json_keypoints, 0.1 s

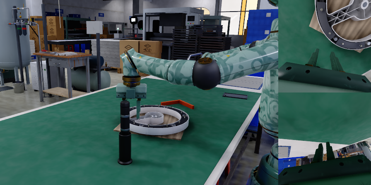R 545 -613 90, 41 -57 -71, 81 58 0, 12. L 612 339 98, -1 1 -100, -93 -36 1, 38. Base. Camera 228 1141 417, 39 -89 -25, -91 -41 1
{"right": {"points": [496.0, -543.9, 175.0, 532.2, -621.8, 89.7, 558.1, -603.2, 89.7]}, "left": {"points": [613.1, 338.0, 217.7, 585.0, 328.7, 97.9, 638.8, 349.4, 97.6]}, "base": [0.0, 0.0, 0.000]}

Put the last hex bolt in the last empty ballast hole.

{"right": {"points": [496.4, -542.3, 175.8, 532.6, -620.4, 90.7, 558.5, -601.9, 90.6]}, "left": {"points": [613.5, 339.8, 216.9, 585.3, 330.2, 97.1, 639.2, 350.9, 96.7]}, "base": [1.4, 50.8, -0.066]}
